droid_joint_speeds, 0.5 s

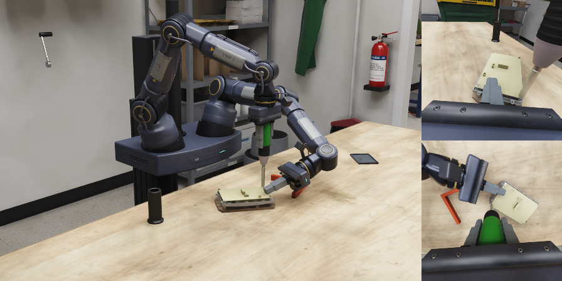R joints -21 37 -7 81 -17 68 21, 524 -122 184, 1 0 -100, 1 -100 0, 36. L joints -10 91 5 29 43 83 66, 571 -156 49, -39 -85 -36, -91 41 0, 0. Torso joints 454. Base. Camera 1480 -1347 644, -67 69 -28, 72 70 0

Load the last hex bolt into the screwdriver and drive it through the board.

[-0.02, -0.04, 0.01, -0.06, 0.01, 0.10, 0.00, 0.73, 0.00, -0.01, 0.00, 0.01, 0.00, 0.00, 0.00, 0.99, 0.000, 0.000, 0.000, 0.000]
